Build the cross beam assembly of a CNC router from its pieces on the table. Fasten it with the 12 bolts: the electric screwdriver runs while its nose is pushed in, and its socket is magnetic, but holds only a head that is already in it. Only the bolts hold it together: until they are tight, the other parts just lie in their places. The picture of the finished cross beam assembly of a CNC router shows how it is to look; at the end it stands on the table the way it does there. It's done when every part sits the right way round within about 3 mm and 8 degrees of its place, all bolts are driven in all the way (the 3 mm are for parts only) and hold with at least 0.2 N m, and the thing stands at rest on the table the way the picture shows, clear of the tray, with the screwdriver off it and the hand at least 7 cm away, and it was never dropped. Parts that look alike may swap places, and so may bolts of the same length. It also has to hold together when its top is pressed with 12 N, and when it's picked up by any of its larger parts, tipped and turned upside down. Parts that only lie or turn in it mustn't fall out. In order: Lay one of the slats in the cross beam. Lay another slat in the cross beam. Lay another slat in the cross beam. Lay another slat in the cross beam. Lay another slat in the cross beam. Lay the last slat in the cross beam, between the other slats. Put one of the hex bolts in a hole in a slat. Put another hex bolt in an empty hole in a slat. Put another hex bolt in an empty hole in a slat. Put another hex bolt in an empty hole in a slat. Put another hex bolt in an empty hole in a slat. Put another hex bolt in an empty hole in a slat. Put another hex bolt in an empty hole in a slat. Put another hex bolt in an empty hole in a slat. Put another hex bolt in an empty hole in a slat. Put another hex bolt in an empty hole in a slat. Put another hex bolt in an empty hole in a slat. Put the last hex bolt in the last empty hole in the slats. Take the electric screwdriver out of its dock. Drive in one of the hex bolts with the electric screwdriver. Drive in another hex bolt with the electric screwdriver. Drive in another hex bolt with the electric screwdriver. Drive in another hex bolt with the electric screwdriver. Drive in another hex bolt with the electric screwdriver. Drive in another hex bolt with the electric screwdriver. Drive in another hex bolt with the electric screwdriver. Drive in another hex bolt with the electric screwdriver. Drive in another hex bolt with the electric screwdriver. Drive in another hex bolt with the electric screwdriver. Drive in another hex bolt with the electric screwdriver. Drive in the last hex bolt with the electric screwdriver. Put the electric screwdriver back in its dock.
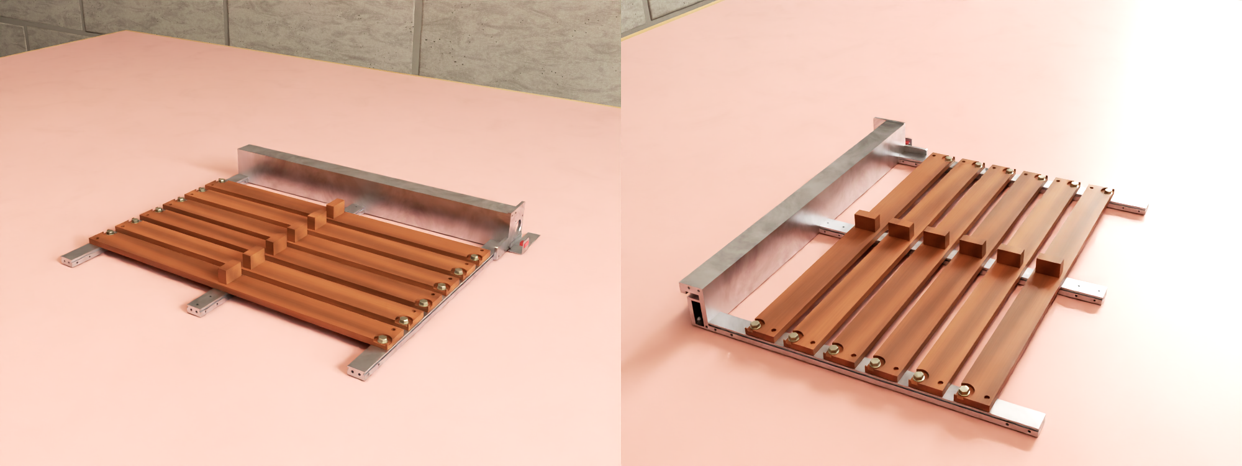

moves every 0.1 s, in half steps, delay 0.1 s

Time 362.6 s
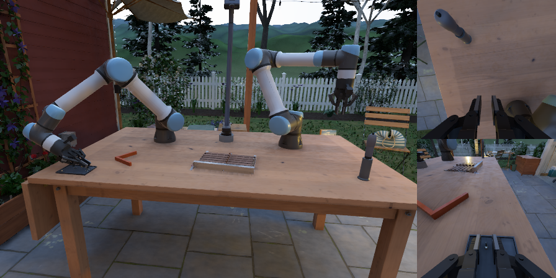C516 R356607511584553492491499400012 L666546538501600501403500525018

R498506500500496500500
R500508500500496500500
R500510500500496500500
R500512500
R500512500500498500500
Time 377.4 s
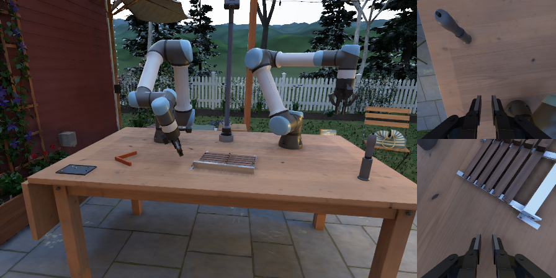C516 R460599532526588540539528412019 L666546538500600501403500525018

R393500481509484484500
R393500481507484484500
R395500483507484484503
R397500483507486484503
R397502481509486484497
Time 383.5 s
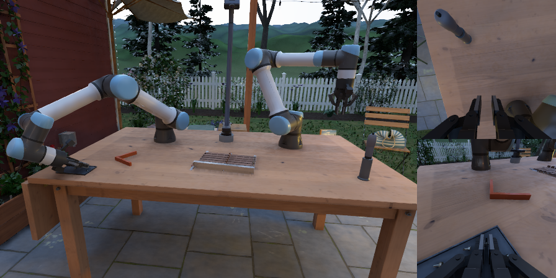C516 R353609514549553569582500442005 L666546538501600501403500525018

R532460506493496497500
R550454509489494496500
R569456509482490493500
R584466513475486488500
R594478513469482487500
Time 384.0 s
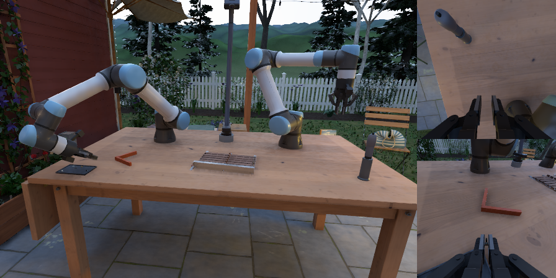C516 R369599516547559565585487450005 L666546538501600501403500525018

R598490514465476486500
R598496512461472485500
R598500514461472485500
R603498515461470487500
R603496515461468489500
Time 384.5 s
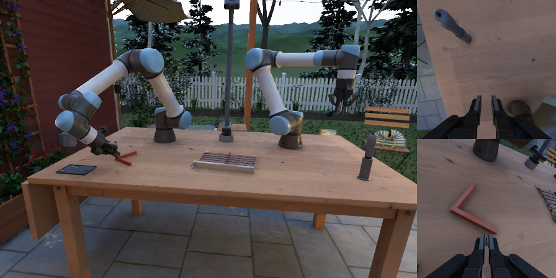C516 R396598520541573554591463482005 L666546538501600501403500525018

R605494515461466489500
R602496513462466491500
R602498513464466492500
R600498514466466492500
R598500512466464492500
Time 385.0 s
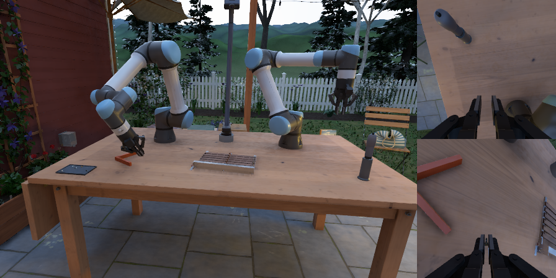C516 R421597524533585541587456521005 L666546538501600501403500525018

R598500514465462496500
R601502516467460498500
R601504516467460498500
R601506516469460500500
R603504515470460502500
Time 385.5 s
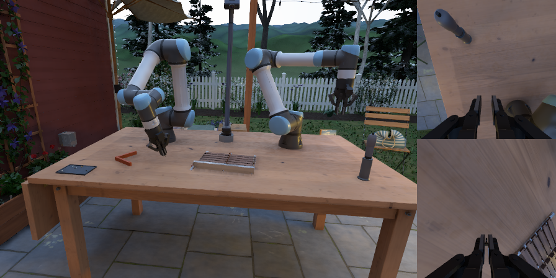C516 R451598529522595522567469567005 L666546538501600501403500525018

R603502515470458504500
R601504516472458503500
R603504515472458505500
R594510513477464506500
R581514511481468506500
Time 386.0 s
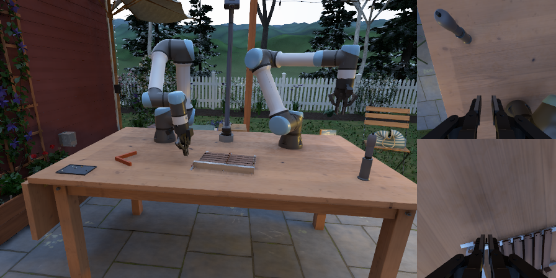C516 R478600533512599504537492593005 L666546538501600501403500525018

R565522508486476503500
R546524506490486502500
R525522503496494501500
R510516500
R502508500500500500500
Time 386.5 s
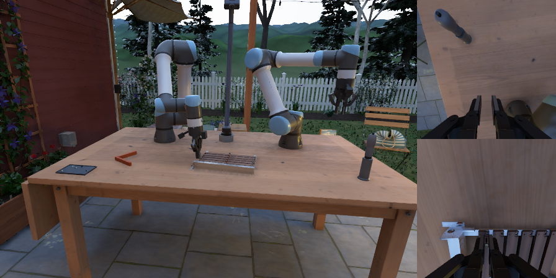C516 R489605535510600498524500597005 L666546538501600501403500525018

hold
hold
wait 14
R498502500502500500500
R498508502504500499500
R498510502506502501500
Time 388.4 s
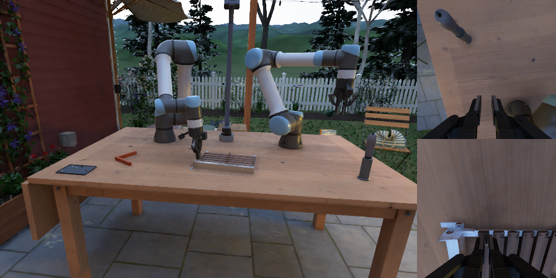C516 R489606535509600499525499597005 L666546538501600501403500525018

R498506502
R498502500
R498502500
hold
R500504500
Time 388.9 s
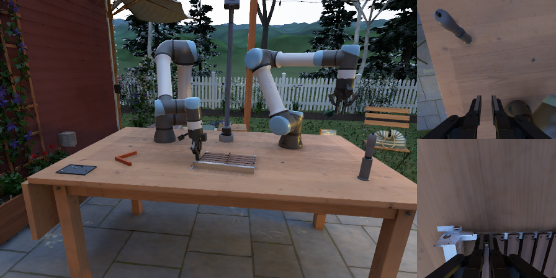C516 R489607535509600501525497597005 L666546538501600501403500525018

R500504500
R498506500
hold
hold
R500500500
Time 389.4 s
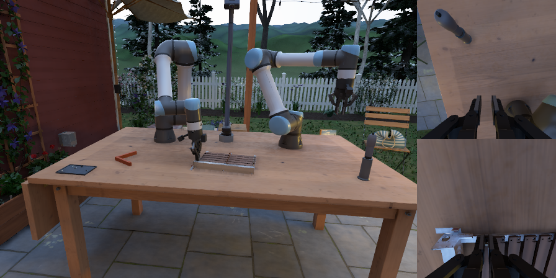C516 R488608535509600501525497597005 L666546538501600501403500525018

hold
hold
hold
R500500500500500500514
R500500500500500500506
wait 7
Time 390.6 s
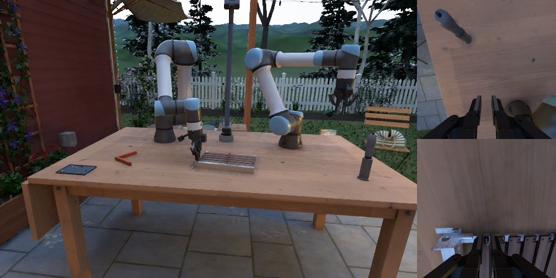C516 R488608535509600501525497597012 L666546538501600501403500525018

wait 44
R496492501
R492484500
R475474499500500502500
R457468496503502506500
R434470494506504511500
R413476490509504517504
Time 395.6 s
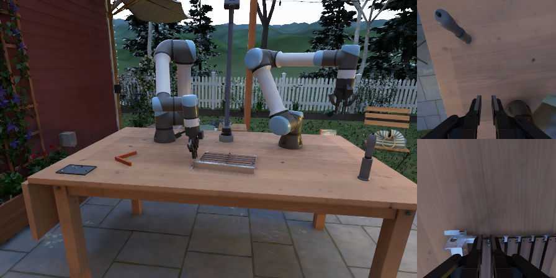C516 R481602534506600502527496596012 L666546538501600501403500525018

R400486488512506520500
R394496487514506522500
R392502488515506524500
R392502488513506526500
R390502488511506526500
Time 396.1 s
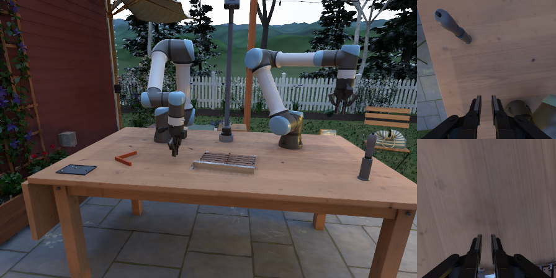C516 R454600531489599513533491594016 L666546538500600501403500525018

R390502486511508526500
R390500486513508526500
R392498486513506526500
R389500484511506528500
R387500484509506529504
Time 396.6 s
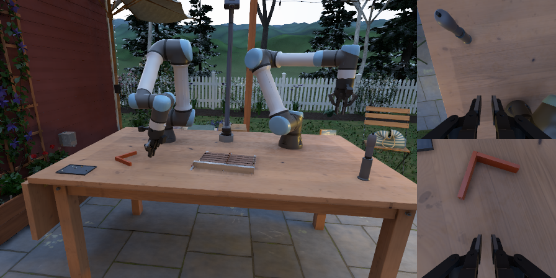C516 R424600528469592525541489591016 L666546538501600501403500525018

R387500484509504529500
R387500484511504526500
R387500484511506526500
R388500486509506529500
R391500484507504529500
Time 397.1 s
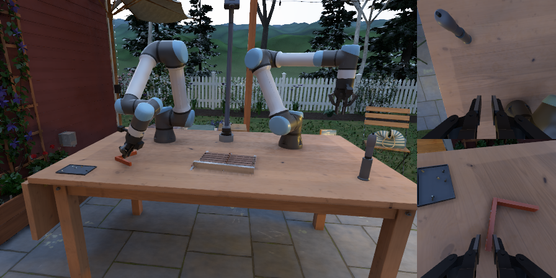C516 R394600524451580536549491587020 L666546538501600501403500525018

R389500482509504529500
R389500482509502527500
R389500482507502527500
R395508485507502525500
R402518486506502523500
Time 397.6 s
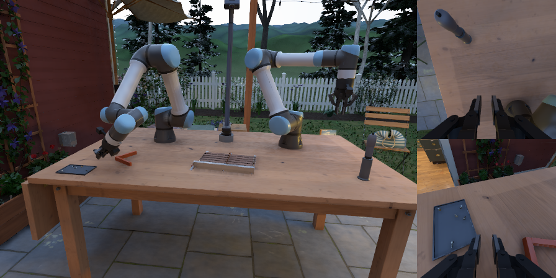C516 R367600520437565543553496585020 L666546538501600501403500525018

R423528490505502517500
R442532493502500512500
R464526494501498508500
R481520497
R493510497
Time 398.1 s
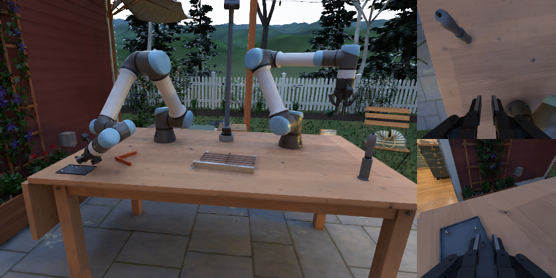C516 R348606518430554547555499584020 L666546538501600501403500525018

R498504498
hold
hold
hold
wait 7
R500500500500500500492
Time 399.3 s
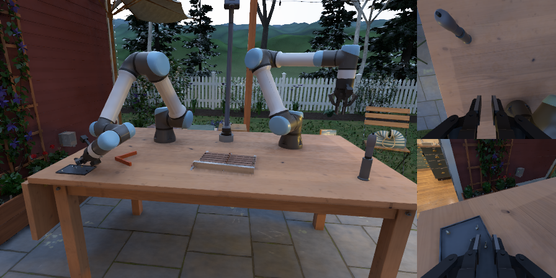C516 R347608517429554546554500584020 L666546538501600501403500525018

hold
R500502498500498500500
R500504498
R502506498500496500500
R502506498
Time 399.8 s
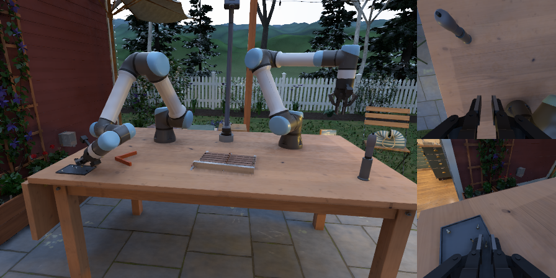C516 R347608517429554545553500585012 L666546538501600501403500525018

R500510500500496500500
R500510500
R500508500
R500506498
hold
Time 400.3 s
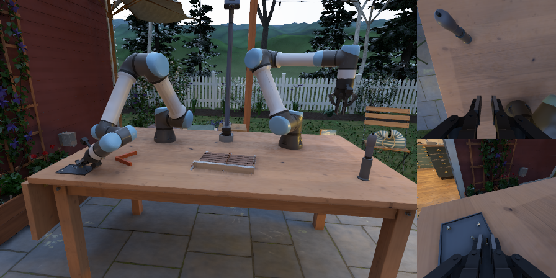C516 R347610517428554543551500586012 L666546538501600501403500525018

R500502500
R500502500500500500494
R500502500500500500494
R500502500500500500488
hold
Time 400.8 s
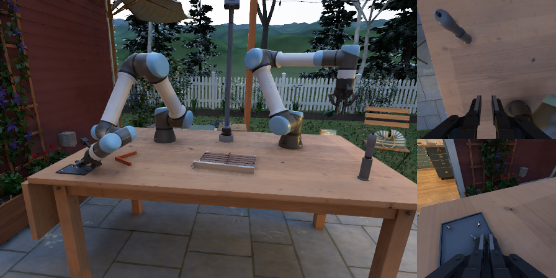C516 R347610517428554543551500586006 L666546538501600501403500525018

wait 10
R502496502
R507488505
R519472505498500498500
R533460504499500496500
R554456508499500492500
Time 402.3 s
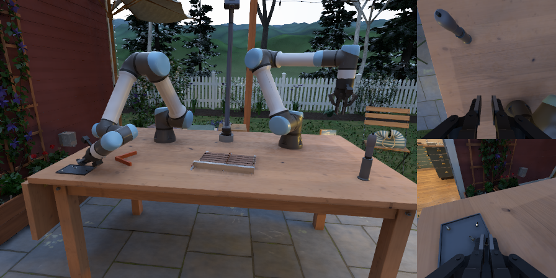C516 R350606517428555543551500586005 L666546538501600501403500525018

R574456513498500488500
R588466514495498485500
R597482518494498479500
R601496520493498475500
R605500519493498475500
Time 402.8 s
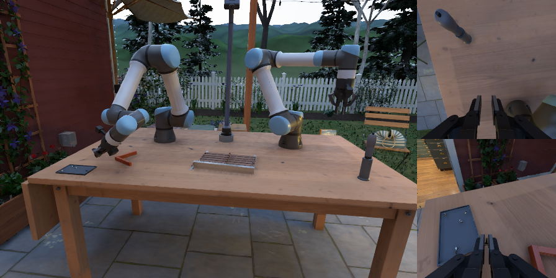C516 R370598521433564539549498587005 L666546538501600501403500525018

R605500519493498475500
R605498517491498473500
R607502519491496473500
R611504518491496473500
R612504520491496473500
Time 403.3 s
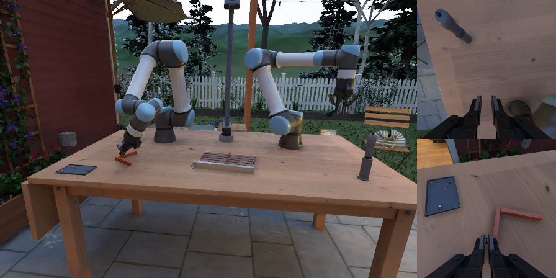C516 R401598526450581531544494590005 L666546538501600501403500525018

R607502519491496473500
R605502519491494473500
R603504519491494473500
R607502519489494474500
R609502518489496476500
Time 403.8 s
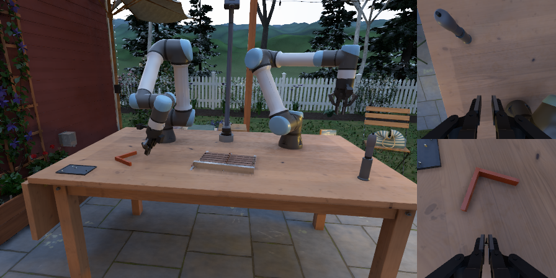C516 R430599531468592521538493592005 L666546538501600501403500525018

R611500516489494476500
R609500516489494474500
R607498517489494474500
R605498519489494474500
R606500521487494476500
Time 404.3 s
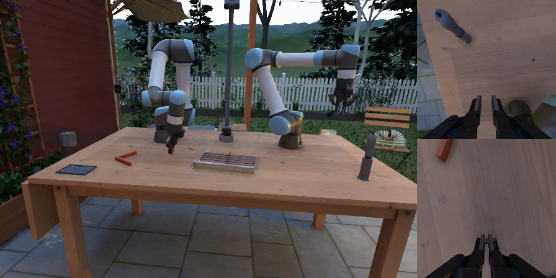C516 R459598536487599510531495595005 L666546538501600501403500525018

R606504521487494476500
R601512518490494478500
R592520511490496481500
R573526511493496485500
R550530509496498489500
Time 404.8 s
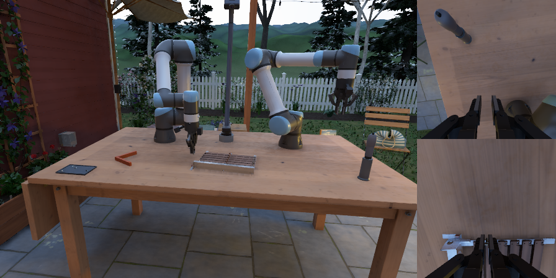C516 R486601541504600500526499597005 L666546538501600501403500525018

R527526505
R513520502497500496500
hold
R500504500
hold
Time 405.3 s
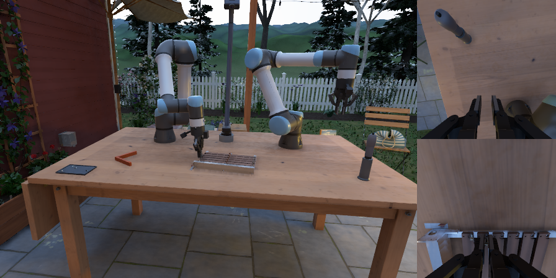C516 R491606542509600498525500597005 L666546538501600501403500525018

hold
hold
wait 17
R500500500498498500500
R500502502493498503500
R498504502493498503500
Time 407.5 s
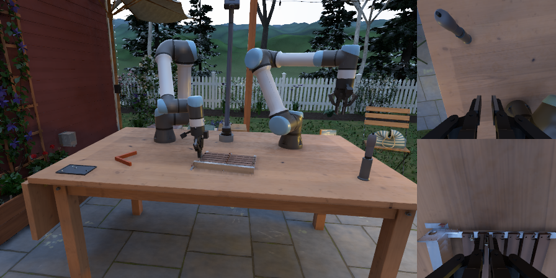C516 R491606542508600496524502597005 L666546538501600501403500525018

hold
R498502502
R498502500
R498502500
R498504500
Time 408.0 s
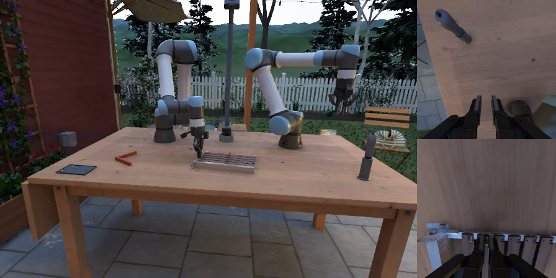C516 R490607542507600494523504597005 L666546538501600501403500525018

R498504500
R498506500
hold
hold
hold
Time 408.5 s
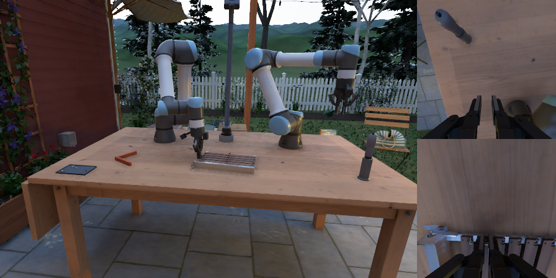C516 R490608542507600494523504597005 L666546538501600501403500525018

hold
hold
hold
R500500500498500500514
R500500500498500500506
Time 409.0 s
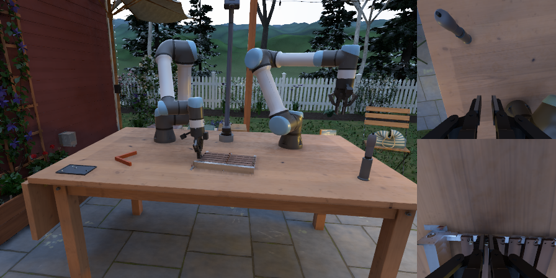C516 R490608542507600494523505597017 L666546538501600501403500525018

hold
hold
hold
hold
hold
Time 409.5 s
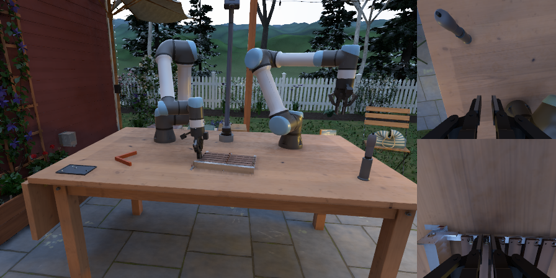C516 R490608542507600493523505597012 L666546538501600501403500525018

hold
hold
hold
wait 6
R498496500
R494488499
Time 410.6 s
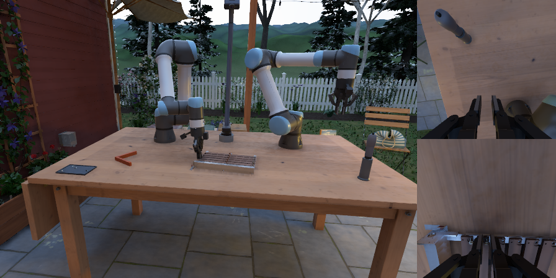C516 R490608543507600493523505597012 L666546538501600501403500525018

R481480497502500502500
R464472494503500506500
R443470490504502509500
R422474488507502513500
R406482487509504517504
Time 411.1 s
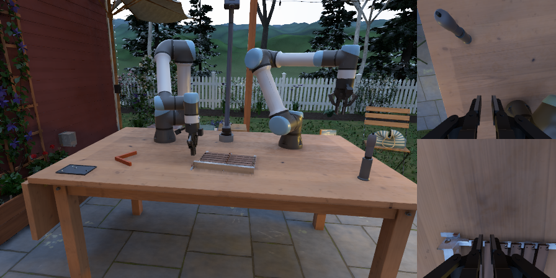C516 R478601541501600496524504597012 L666546538500600501403500525018

R395492483510504521500
R390498480510504522500
R388500480511504524500
R389500482511504524500
R391500482511504524500
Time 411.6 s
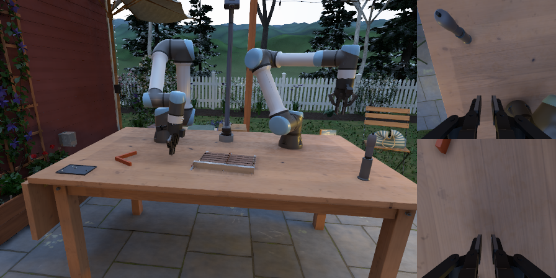C516 R449600536483598506527499596016 L666546538500600501403500525018

R391500482509504525500
R387500483509504525500
R387500483509504525500
R385500483509504525500
R387500483509504525500
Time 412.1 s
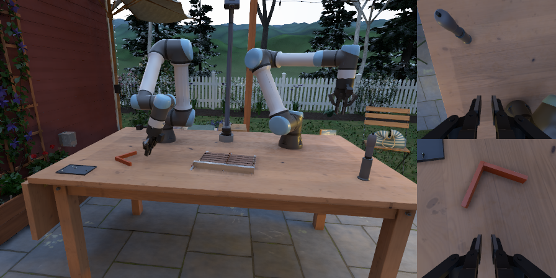C516 R419600531464592515532497595016 L666546538501600501403500525018

R391498484509504525500
R391498484509504527504
R389500484509504525500
R387500484509504525500
R387502484507502525500
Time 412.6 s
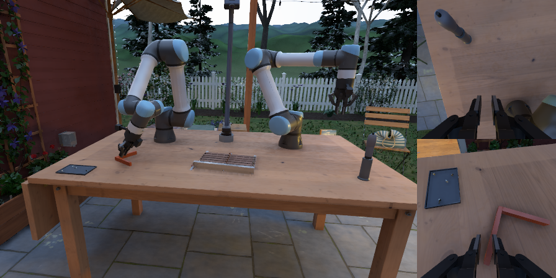C516 R389600527446581524536496593020 L666546538501600501403500525018

R389500482507502527500
R388500480507502527500
R388498480507502525500
R389498484507502525500
R391504484507502525500
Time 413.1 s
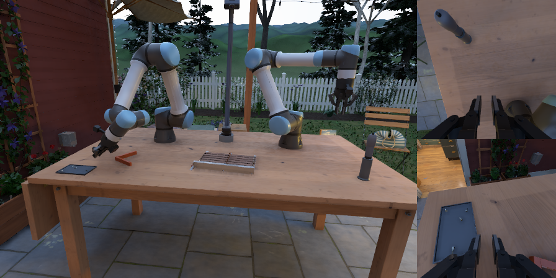C516 R359599522431566530539498592020 L666546538500600501403500525018

R397514483506502521500
R414522484505502517500
R432530486505500513500
R455530490502498510500
R477526494
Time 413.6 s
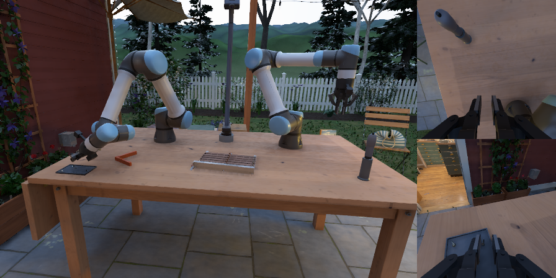C516 R337605519424555535541499591020 L666546538501600501403500525018

R491516496
hold
hold
hold
hold
hold
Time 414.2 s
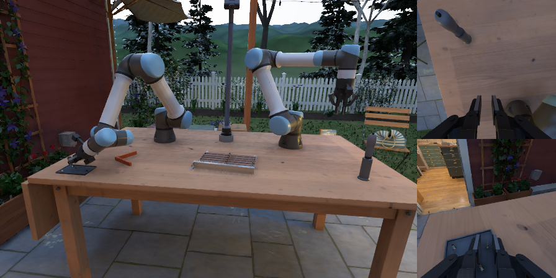C516 R336607518423554534540500592020 L666546538501600501403500525018

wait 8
R500500500500500500492
R500502502
R502504502
R502508502
R502510500
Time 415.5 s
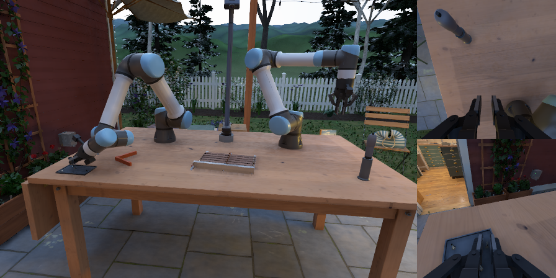C516 R337608518423554534540500592012 L666546538501600501403500525018

R500512500500502500500
R500512500
R500510502
R502506502
R500506500
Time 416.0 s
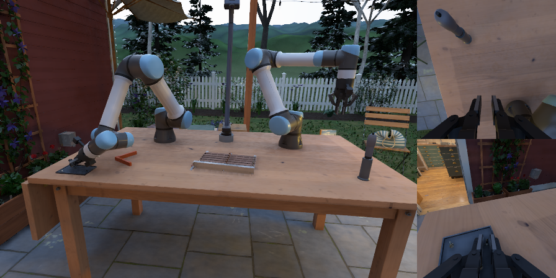C516 R337610518423554534541500591011 L666546538501600501403500525018

R500504500
hold
R500504502500500500494
R500504502500500500494
R500504500500500500494
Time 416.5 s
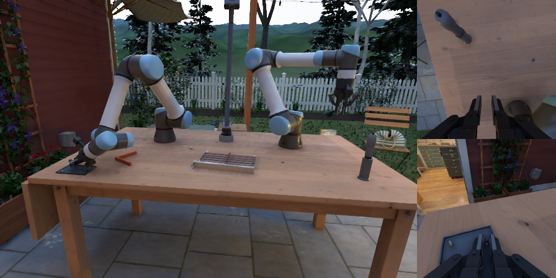C516 R337610518423553535541500591006 L666546538501600501403500525018

hold
R500504500
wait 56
R502498502
R506490501
R519474503500500498500
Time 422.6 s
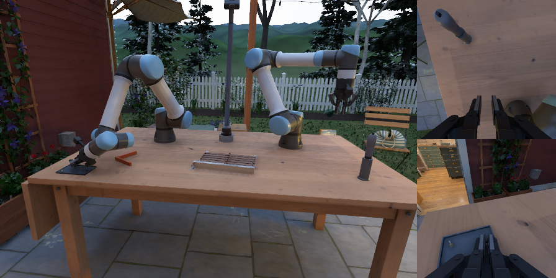C516 R337610518423554535541500591006 L666546538501600501403500525018

R534460506499500496500
R555454510499498492500
R576456514498498490500
R590466516495500487500
R599482518494500481500
